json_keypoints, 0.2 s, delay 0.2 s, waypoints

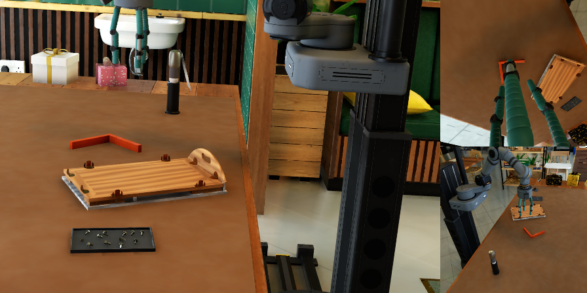R 559 -5 229, 0 0 -100, -100 5 0, 70. Base. Camera 328 1785 528, -1 -96 -28, -100 -1 6
{"arm": {"points": [558.3, -4.9, 349.4, 604.0, -7.0, 229.6, 513.7, -2.3, 229.2]}, "base": [0.0, 0.0, 0.000]}

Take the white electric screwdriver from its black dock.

{"arm": {"points": [540.8, -99.9, 359.1, 586.5, -101.8, 239.3, 496.1, -98.3, 239.0]}, "base": [0.0, -0.2, 0.000]}
